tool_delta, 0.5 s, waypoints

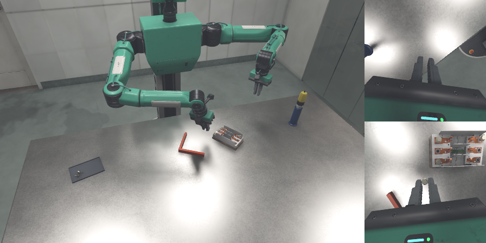R 114 859 950, 26 95 16, 84 -15 -52, 14. L 410 791 1162, 0 100 0, -77 -1 64, 11. Base. Camera 943, 0 65 76, 100 1 0

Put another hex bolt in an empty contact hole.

R552544536511509520495 L500500500 B500500500
